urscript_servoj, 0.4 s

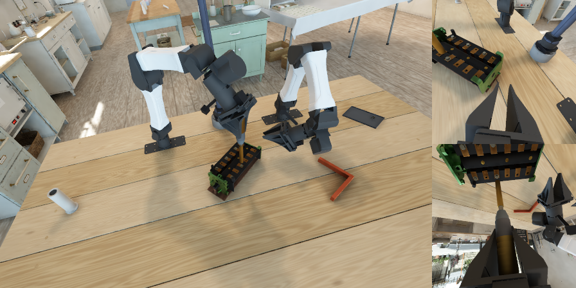R joints 45 9 73 59 89 -1, 353 -9 239, 43 44 -79, -72 70 0, 30. L joints 6 17 118 74 39 51, 257 125 103, -39 -74 -55, -87 49 -4, 21. Camera 820 -148 682, -70 9 -70, 23 97 -11
servoj([0.7782, 0.1573, 1.2793, 1.0377, 1.5568, -0.0173]) # right
rq_move(155) # right
servoj([0.1064, 0.3049, 2.0567, 1.2925, 0.6844, 0.8931]) # left
rq_move(185) # left

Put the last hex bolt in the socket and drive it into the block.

rq_move(170) # right
servoj([0.0011, 0.3550, 1.9464, 1.3096, 0.7570, 0.8346]) # left
